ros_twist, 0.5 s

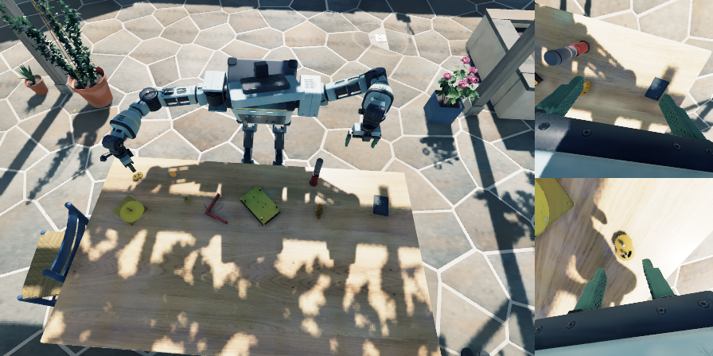R 420 -693 869, 1 1 -100, -72 -69 -1, 52. L 383 476 1116, 0 0 -100, 0 100 0, 110. Base. Camera 1211 91 2187, -50 -3 -86, -6 100 0

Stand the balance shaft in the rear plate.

right_twist: {linear: {x: -0.011, y: 0.011, z: -0.119}, angular: {x: 0.00, y: 0.00, z: 0.00}}
right_gripper: {position: 0.052}
left_twist: {linear: {x: 0.000, y: 0.000, z: 0.000}, angular: {x: 0.00, y: 0.00, z: 0.00}}
left_gripper: {position: 0.110}
cmd_vel: {linear: {x: 0.000, y: 0.000}, angular: {z: 0.000}}
